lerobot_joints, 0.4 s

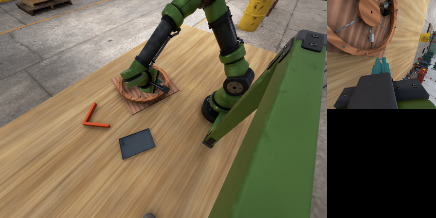R joints 0 38 58 112 -94 117 28, 298 128 129, 12 -68 -72, 23 -69 69, 6. Camera 23 444 534, 34 -44 -83, -79 -61 0
{"j1.pos": 0.1, "j2.pos": 37.7, "j3.pos": 58.2, "j4.pos": 111.6, "j5.pos": -94.1, "j6.pos": 116.8, "j7.pos": 27.5, "grip.pos": 6}

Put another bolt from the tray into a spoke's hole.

{"j1.pos": 4.1, "j2.pos": 37.4, "j3.pos": 57.6, "j4.pos": 111.1, "j5.pos": -92.1, "j6.pos": 115.4, "j7.pos": 41.9, "grip.pos": 5}
